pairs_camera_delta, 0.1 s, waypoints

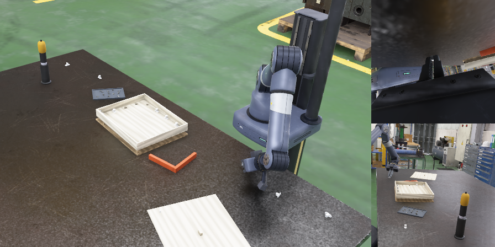R 232 156 1726, -31 14 94, -93 15 -33, 6. Base. Camera 1062, 5 -84 -54

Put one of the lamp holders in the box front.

position x=+0 y=-5 z=-4 rotation rx=-0.2 ry=+0.0 rz=+0.0 grip=-1 | base forward=+0 left=+0 turn_left=+0.0
